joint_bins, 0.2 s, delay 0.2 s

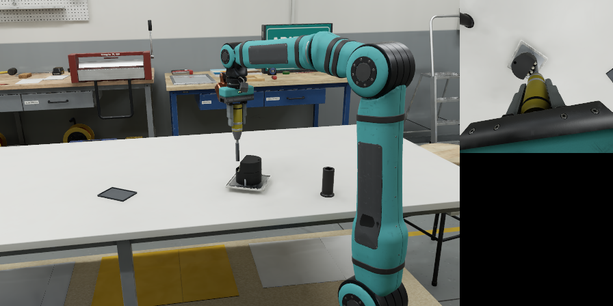R joints -26 -1 96 0 84 6, 590 263 247, 1 0 -100, -34 94 0, 37. Camera -814 509 607, 94 -15 -32, -16 -99 -2

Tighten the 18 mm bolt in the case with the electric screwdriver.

128 128 128 128 127 128 62
